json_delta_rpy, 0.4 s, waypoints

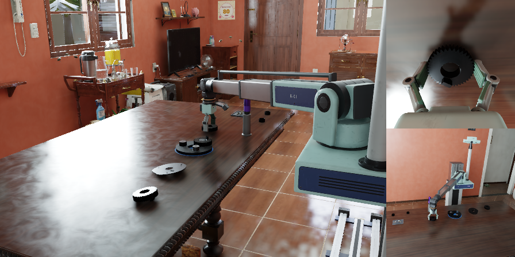R 743 -584 16, -1 -1 -100, 1 100 -1, 83. Base. Camera -28 1194 578, 42 -86 -28, -90 -43 -2

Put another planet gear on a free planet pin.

{"arm": {"position": {"x": -0.2, "y": 56.4, "z": 54.2}, "rotation": {"roll": -0.1, "pitch": 0.0, "yaw": -20.6}, "grip": 0.73}, "base": {"forward": 0.0, "left": 0.1, "turn_left": 0.0}}
